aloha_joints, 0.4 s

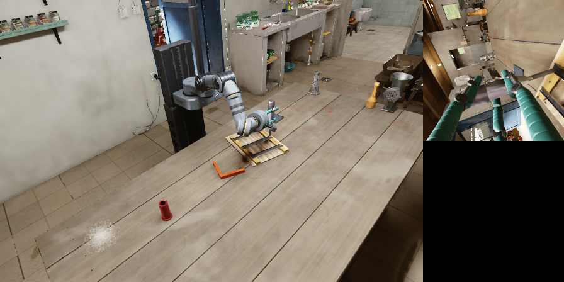R joints 9 10 63 80 21 116 53, 588 119 943, -15 96 -24, 53 -13 -84, 52. Torso joints 704. Base. Camera 1296 -894 1657, -64 51 -58, 67 73 -10
[0.155, 0.172, 1.104, 1.397, 0.369, 2.023, 0.932, 0.41, 0.704, 0.000, 0.000, 0.000]

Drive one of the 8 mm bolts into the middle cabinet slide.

[0.157, 0.171, 1.112, 1.392, 0.366, 2.023, 0.929, 0.10, 0.704, 0.000, 0.000, 0.000]
